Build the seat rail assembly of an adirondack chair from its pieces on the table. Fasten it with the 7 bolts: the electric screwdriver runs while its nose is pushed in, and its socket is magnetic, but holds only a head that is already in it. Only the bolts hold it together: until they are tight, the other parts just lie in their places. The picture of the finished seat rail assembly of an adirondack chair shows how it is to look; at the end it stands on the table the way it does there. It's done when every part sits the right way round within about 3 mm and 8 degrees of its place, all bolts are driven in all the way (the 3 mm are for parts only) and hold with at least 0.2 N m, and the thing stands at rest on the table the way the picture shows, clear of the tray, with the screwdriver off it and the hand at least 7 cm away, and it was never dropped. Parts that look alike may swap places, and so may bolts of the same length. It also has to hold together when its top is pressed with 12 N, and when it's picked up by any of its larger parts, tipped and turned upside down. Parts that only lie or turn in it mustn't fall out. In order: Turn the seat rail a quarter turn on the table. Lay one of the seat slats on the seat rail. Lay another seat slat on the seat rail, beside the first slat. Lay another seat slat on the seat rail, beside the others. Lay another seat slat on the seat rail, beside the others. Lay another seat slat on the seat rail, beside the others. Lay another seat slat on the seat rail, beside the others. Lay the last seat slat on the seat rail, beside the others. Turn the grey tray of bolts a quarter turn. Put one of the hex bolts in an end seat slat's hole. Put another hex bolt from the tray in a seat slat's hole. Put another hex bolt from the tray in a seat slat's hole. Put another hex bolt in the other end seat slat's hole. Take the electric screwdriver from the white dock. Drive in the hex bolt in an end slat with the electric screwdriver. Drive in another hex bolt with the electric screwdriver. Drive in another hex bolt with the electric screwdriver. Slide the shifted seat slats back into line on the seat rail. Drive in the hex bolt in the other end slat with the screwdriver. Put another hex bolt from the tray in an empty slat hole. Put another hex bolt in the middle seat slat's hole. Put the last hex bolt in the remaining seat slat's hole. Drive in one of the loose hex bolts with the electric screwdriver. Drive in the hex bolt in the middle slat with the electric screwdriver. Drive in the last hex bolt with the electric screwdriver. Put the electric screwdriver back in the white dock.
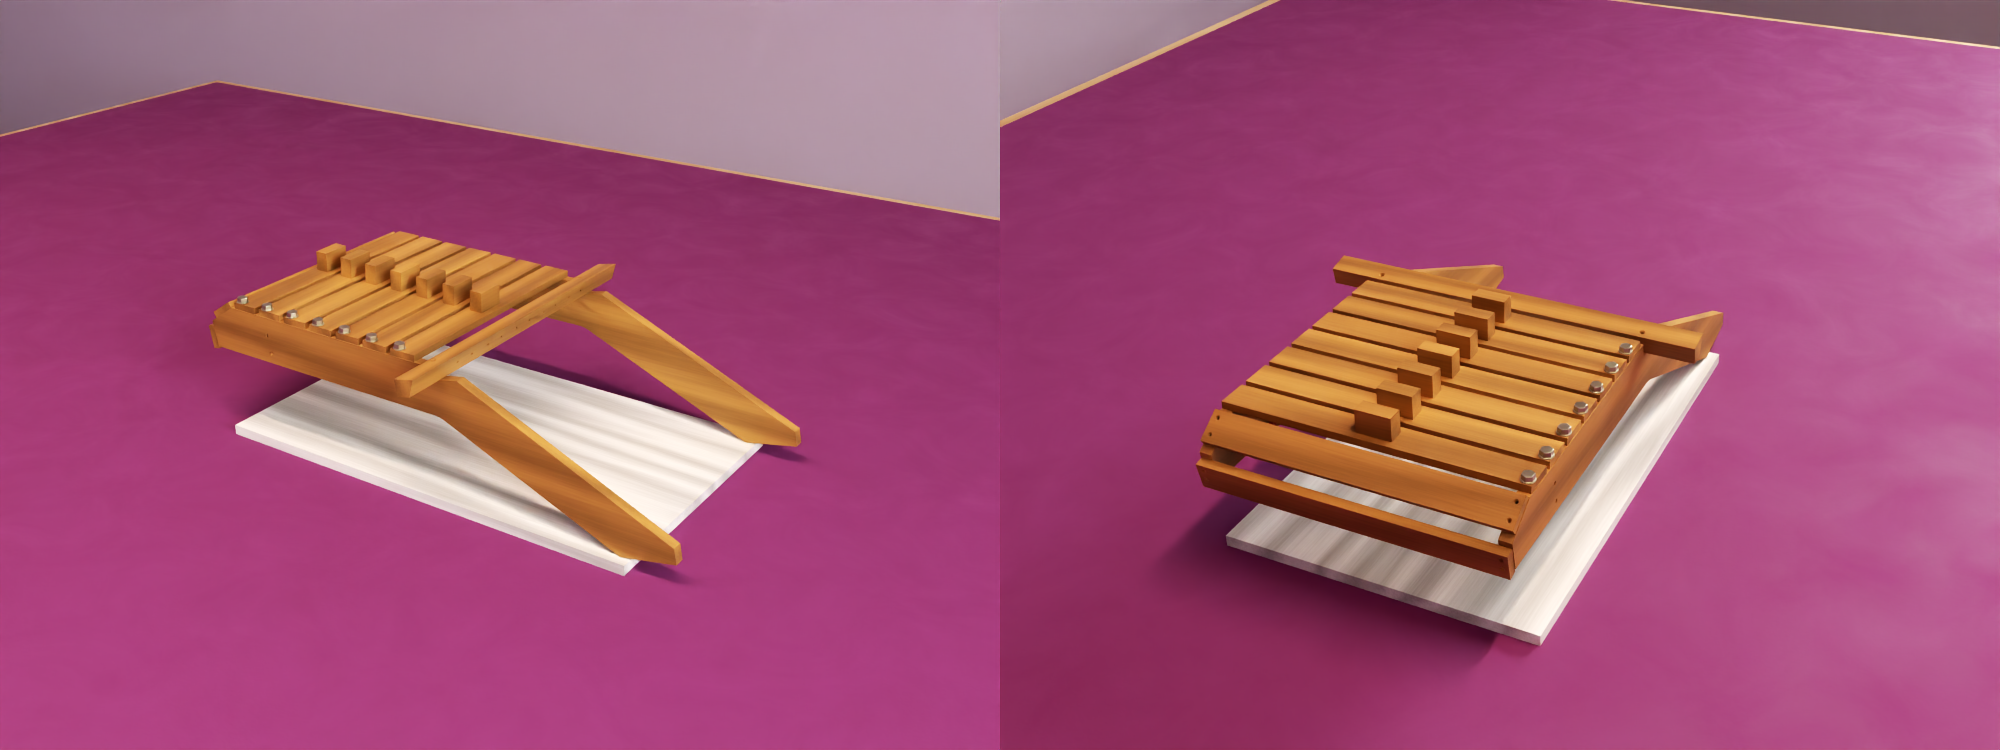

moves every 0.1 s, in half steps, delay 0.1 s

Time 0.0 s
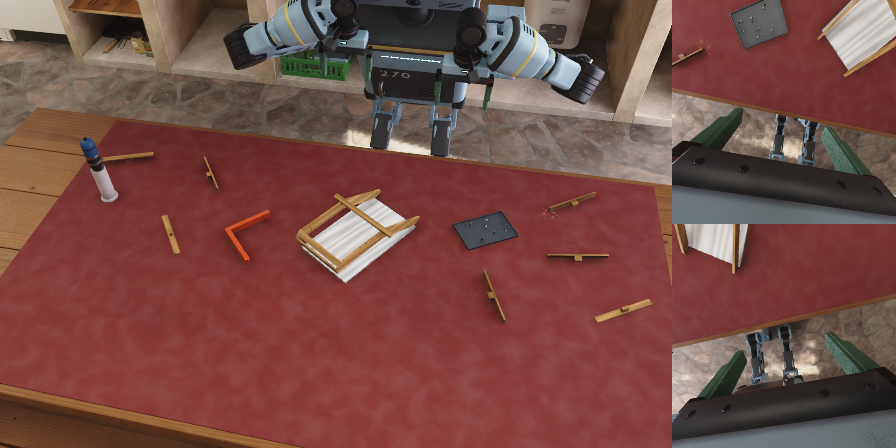C548 R498740604500600500402500521110e431722613 L571741570501600501402500522110e639721567

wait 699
R501502496500502500460
R503506482500508500460e498490506
R506512466499514502460e497478510
R507520452497524501460e499472510
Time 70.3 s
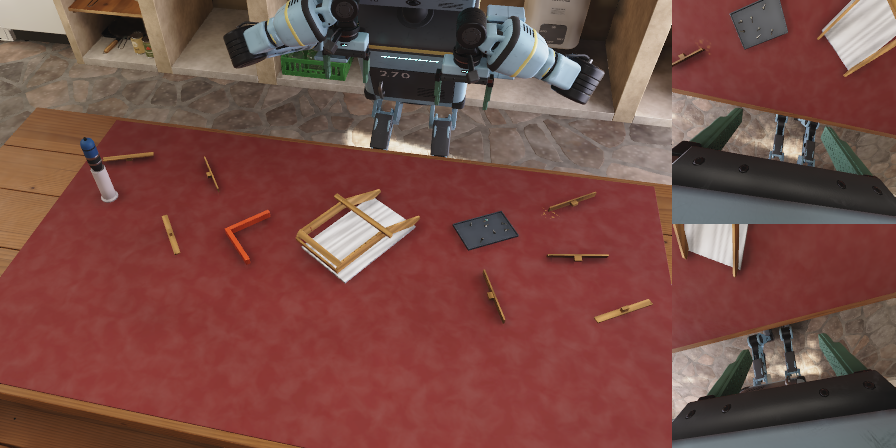C548 R499741602500600500403500525086e431721613 L571741570501600502402500522110e639721567

R508526440495534503460e503468511
R507530437495542503472e508466509
R509530438495546503500e514468502
R509524438493548502500
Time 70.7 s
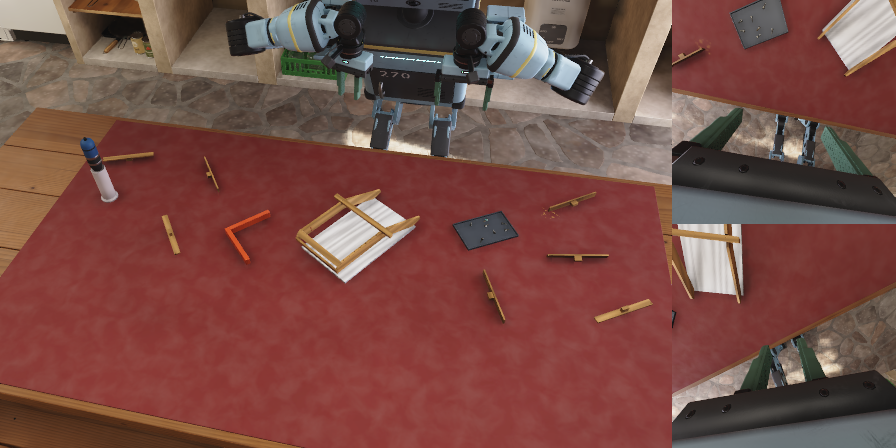C548 R500747589497600498413498550036e432715615 L571740570501600502402501522110e639721567

R508526440493550502500
R508526440494552500500e520498481
R506528439494552500500
R506526439491552501500
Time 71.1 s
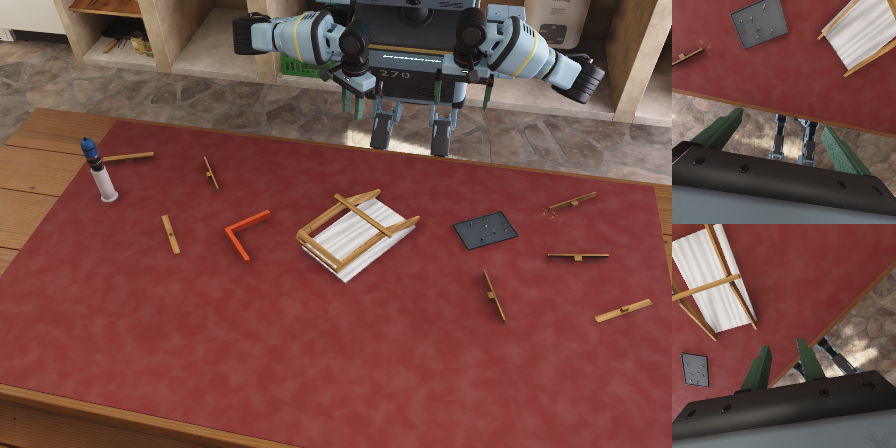C548 R502752576495600496438500579036e436712612 L571740570501600501402500522110e639721567

R508526442491552501500
R509522444492552500500
R509522444490552499500
R506522445489552501500e528498484
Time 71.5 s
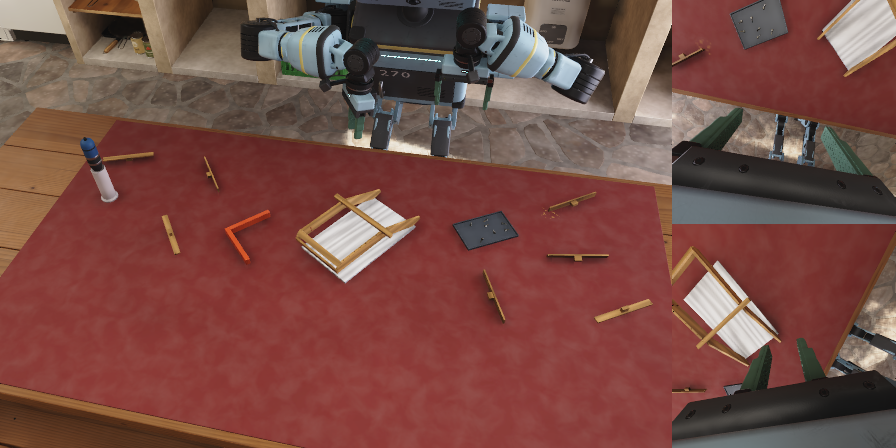C548 R504758563492599493473505596036e442713607 L571741570501600501402501522110e639721567

R506522445490552499500
R507522444490550499500
R508522442490550499500
R509526444490550499500
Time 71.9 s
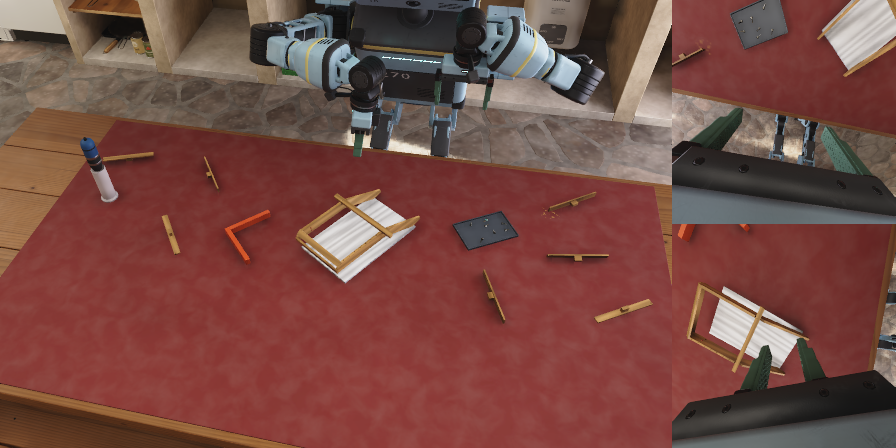C548 R505763551488599490512512599036e448713603 L571740570501600501403501522110e639721567

R511526443489550496500
R513528439488548498500
R511528436488546498500
R511530436489542496500
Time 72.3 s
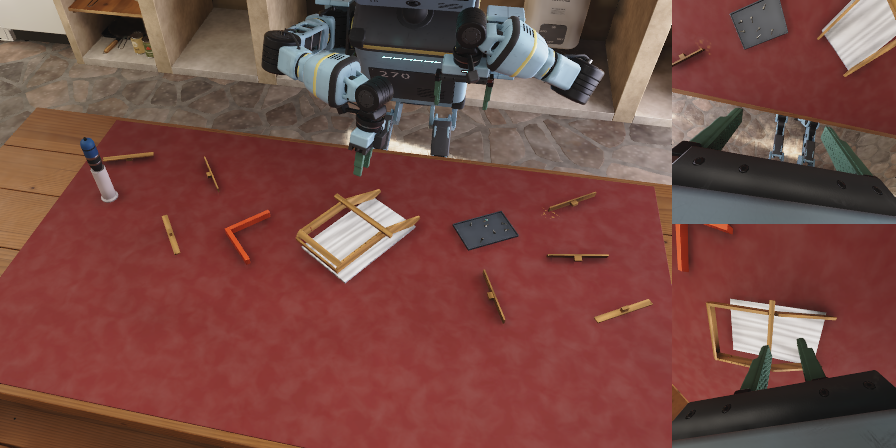C548 R507768538485598487547519586036e457716598 L571741570501600501402501522110e639721567

R508530440490538497500
R506532447492530498500
R505536458492522498500
R503536476
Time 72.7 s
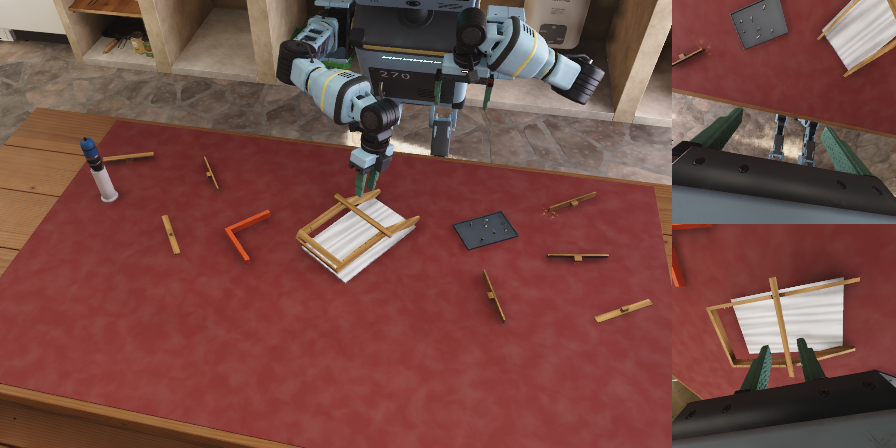C548 R509775526484597485568522570036e466721593 L571741570501600501402501522110e639721567

R503530490
R503516497
R503504499500500500500
R500500500
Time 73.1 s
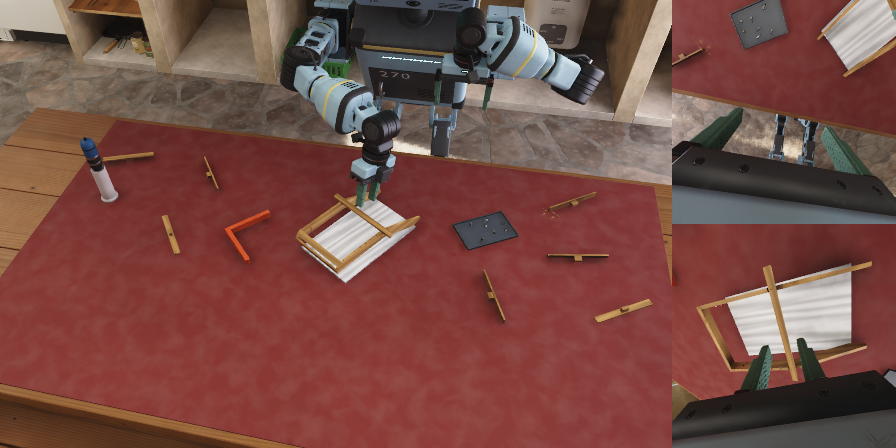C548 R510781524483597484570523567036e469725591 L571741570501600501402500522110e639721567

hold
hold
hold
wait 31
R498510499
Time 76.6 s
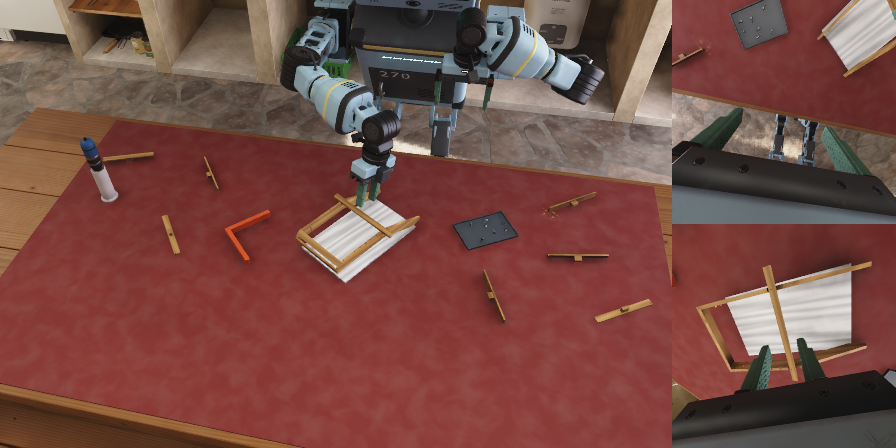C548 R509781524484597484570523567036e469725591 L571741570501600501402500522110e639721567

R494526500
R490542499
R489552495
R492548493
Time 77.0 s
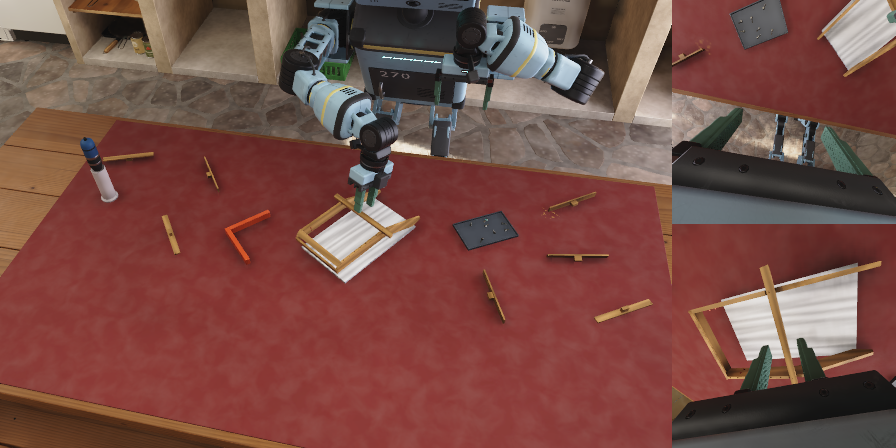C548 R508787524483597484570523567036e467727591 L571741570501600501402500522110e639721567

R494534494
R497522497
R499518497
R499514497
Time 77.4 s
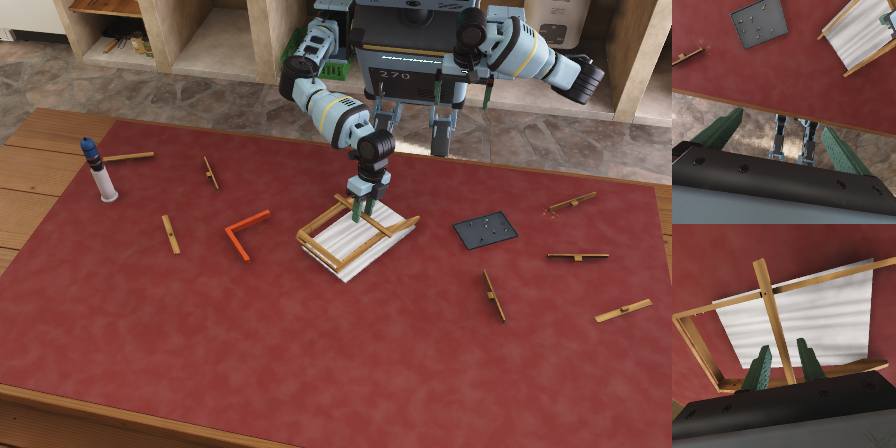C548 R507794522484597484570523567036e467732590 L571741570501600501402500522110e639721567

hold
hold
R500498500500500500464
hold
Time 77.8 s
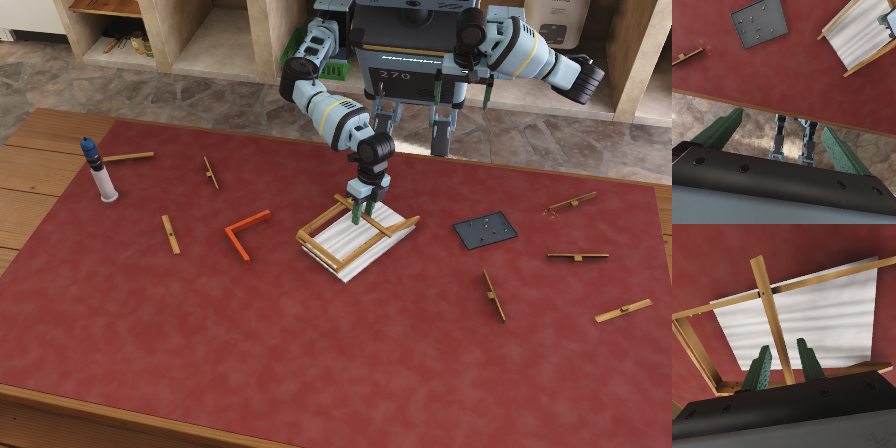C548 R507795522483597484570523567036e467733590 L571741570501600501402500522110e639721567

hold
hold
hold
hold
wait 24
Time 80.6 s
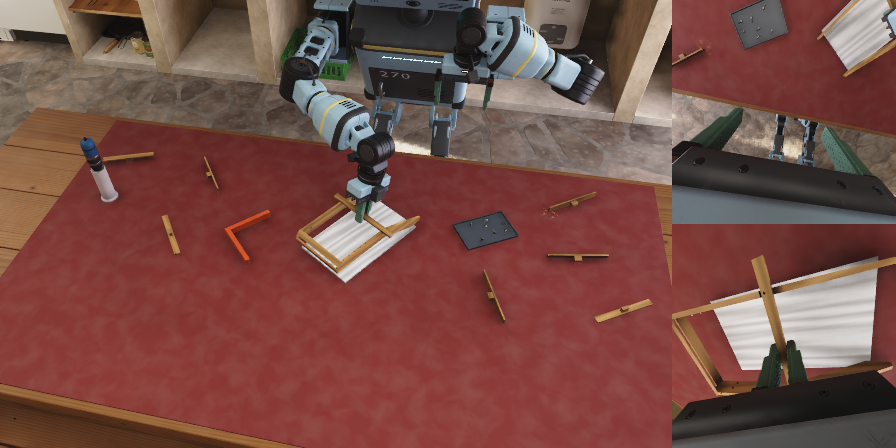C548 R507795522483597484570523568010e467732590 L571741570501600501402500522110e639721567

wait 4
R500496500
R500490500
R500476500
R501466498500498500500
R501470498500482500500
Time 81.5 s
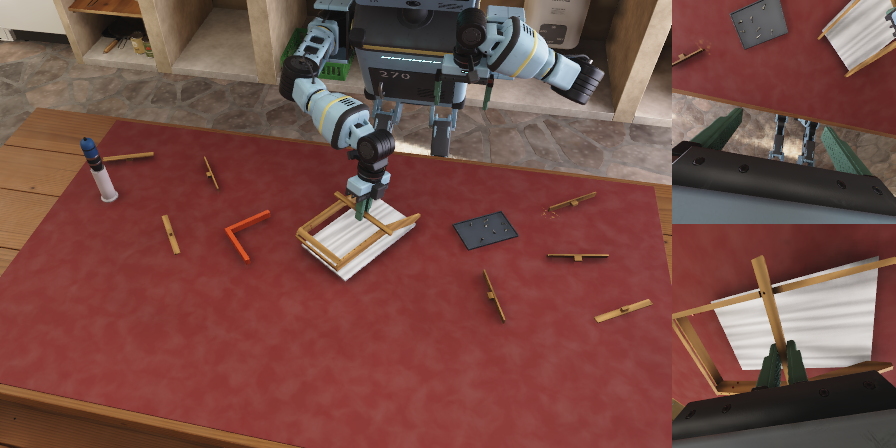C548 R507792522484597484570523568010e467731590 L571741570501600502402500522110e639721567

R503482499503466499500
R502492501505458497500
R502494501505456497500
R500494500504456499500
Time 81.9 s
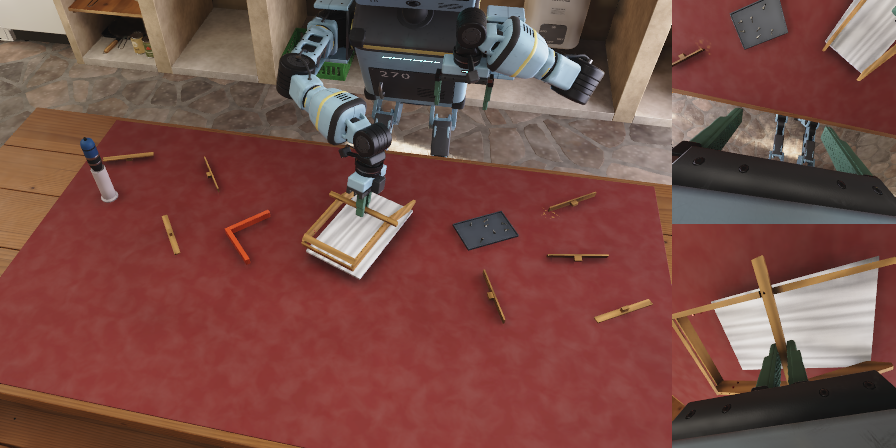C548 R507789522489598484551520584010e465730591 L571741570501600501402500522110e639721567

R500494500504456499500
R500496500503458499500
R501496498501458498500
R501496498501456498500
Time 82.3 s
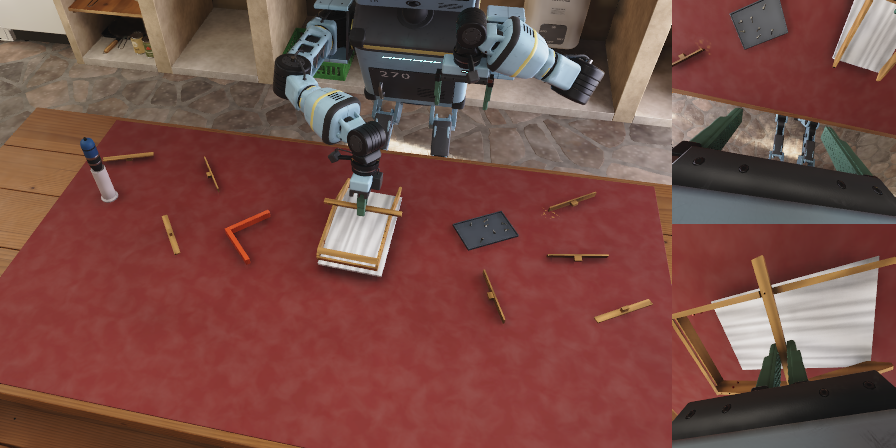C548 R507788522495599483521517596010e463731592 L571741570501600501402500522110e639721567

R501498498501456498500
R501500498501456498500
R501500498499456497500
R501500498497456497500
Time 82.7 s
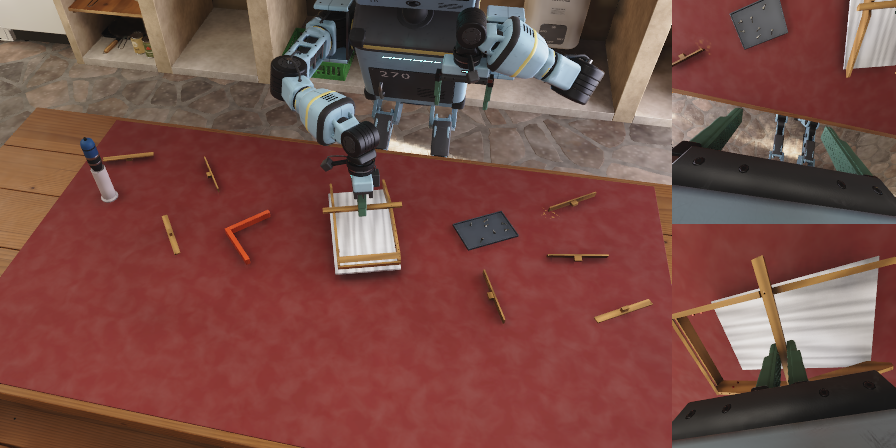C548 R507788521503599484488516598010e460732592 L571741570501600501402500522110e639721567

R501502498496456499500
R500504500496456499500
R502504501496456499500
R503502499494456498500
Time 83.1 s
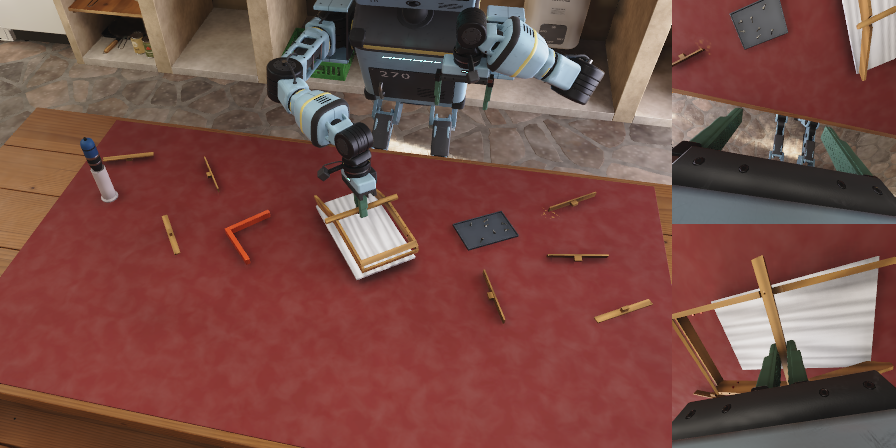C548 R507789521510598483457519588010e458734593 L571741570501600501402500522110e639721567

R504502499494458498500
R502512501496468499500
R499520502496480499500
R497520501498490499500
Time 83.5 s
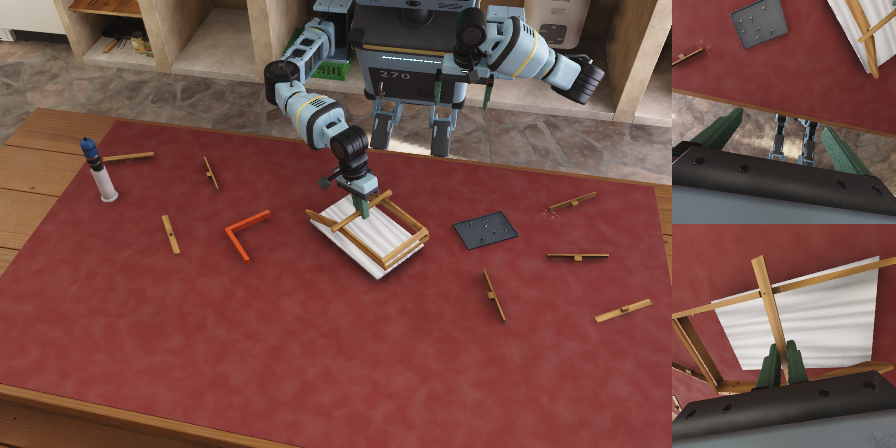C548 R508791521515597484435522572010e456737594 L571741570501600501402500522110e639721567

R500514500
R503512499
R503510499
hold
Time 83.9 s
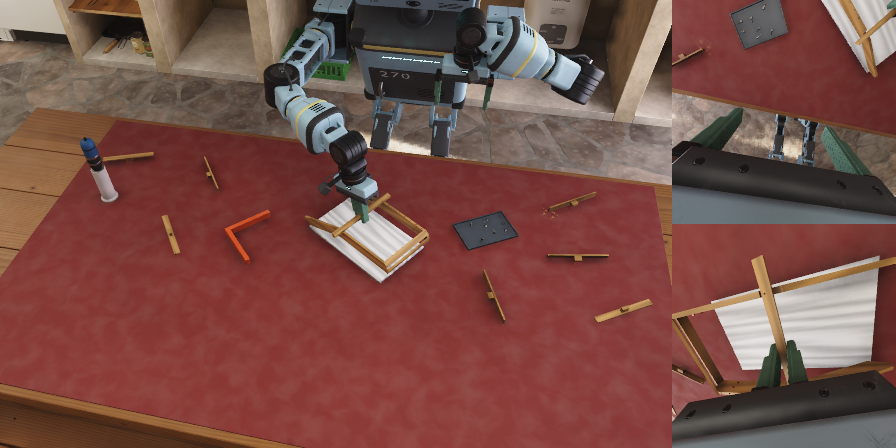C548 R508795521516597483433523570010e455739594 L571741570501600501402500522110e639721567

R500502500500500500526
hold
hold
hold
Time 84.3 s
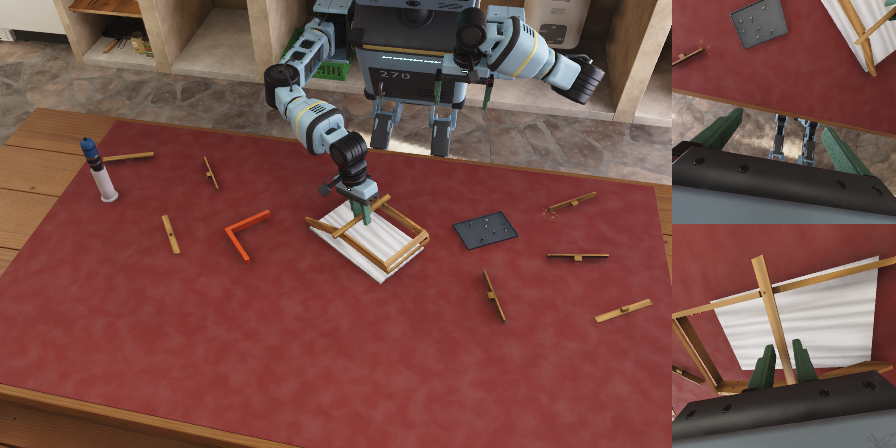C548 R508795521516597483433523570032e456740594 L571741570501600501402500522110e639721567

hold
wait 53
R497494501
R496482505
R494462506e490474505
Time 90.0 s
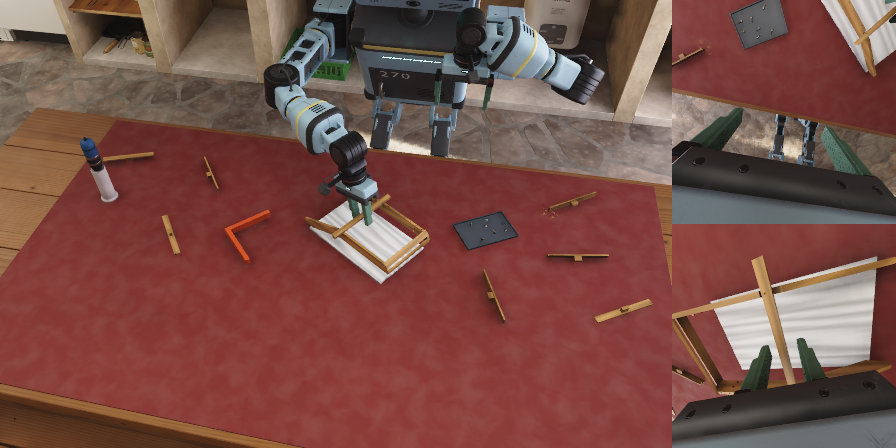C548 R507794521516597483433523570036e455739594 L571741570501600501402500522110e639721567

R493442508
R491428510
R491424508
R494434506
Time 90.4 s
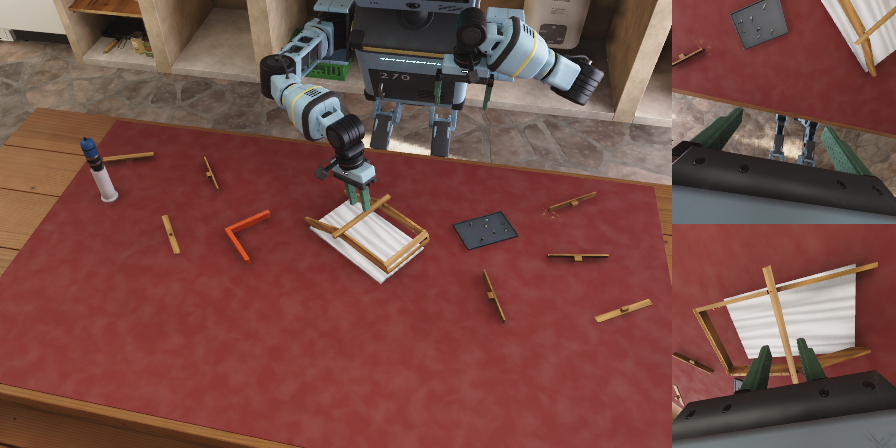C548 R506781523516597483433523570036e453733595 L571740570501600501402500522110e639722567

R499450504
R502468501
R503486499
hold
